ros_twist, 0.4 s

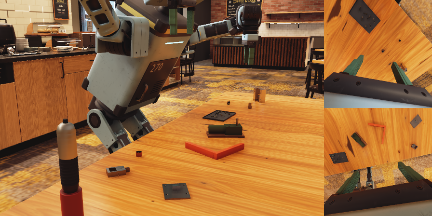R 362 -325 366, 0 0 -100, 0 -100 0, 110. L 446 202 229, 0 -1 -100, -45 89 -1, 80. Base. Camera 801 -1261 369, -47 85 -24, 88 48 -1

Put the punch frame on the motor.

right_twist: {linear: {x: 0.000, y: 0.000, z: 0.000}, angular: {x: 0.00, y: 0.00, z: 0.00}}
right_gripper: {position: 0.110}
left_twist: {linear: {x: 0.018, y: 0.197, z: -0.103}, angular: {x: 0.01, y: 0.01, z: 0.45}}
left_gripper: {position: 0.080}
cmd_vel: {linear: {x: 0.000, y: 0.000}, angular: {z: 0.000}}
